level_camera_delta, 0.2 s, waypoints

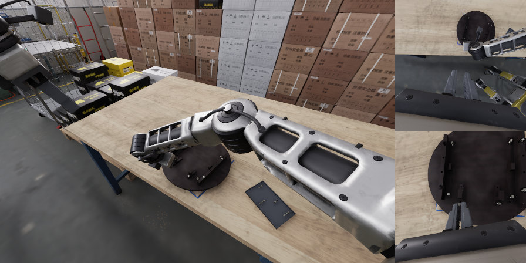R -113 506 407, 22 88 42, 88 0 -47, 6. L -278 171 297, 22 94 25, 73 0 -68, 17. Base. Head -13 40. Camera 566, 0 64 77, 100 0 0

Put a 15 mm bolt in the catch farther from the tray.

R500504500500500500494 L500500500500500500500 B500500500
